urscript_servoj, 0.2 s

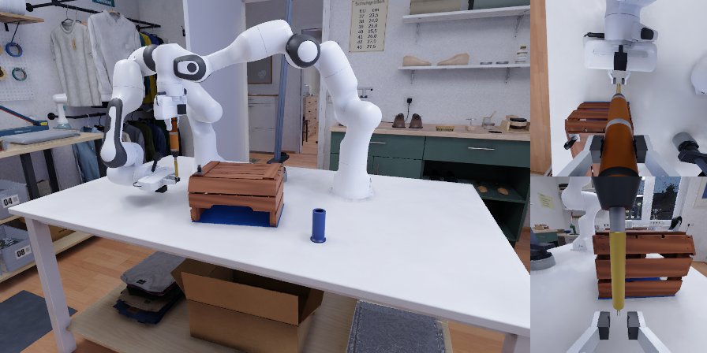R joints -29 34 12 136 60 87 12, 419 -270 94, -18 98 -4, 98 18 0, 18. L joints 56 31 6 79 -3 68 -15, 416 -259 308, 1 -3 -100, -97 -23 -1, 31. Camera 1372 523 468, -88 -38 -29, -39 92 -1
servoj([-0.5087, 0.6002, 0.2082, 2.3733, 1.0387, 1.5207, 0.2140]) # right
rq_move(198) # right
servoj([0.9693, 0.5330, 0.1051, 1.3863, -0.0558, 1.1947, -0.2584]) # left
rq_move(156) # left

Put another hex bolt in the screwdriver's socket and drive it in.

servoj([-0.5182, 0.6017, 0.1969, 2.3624, 1.0211, 1.5338, 0.2181]) # right
servoj([0.9645, 0.5071, 0.1079, 1.3659, -0.0546, 1.2420, -0.2621]) # left
rq_move(255) # left
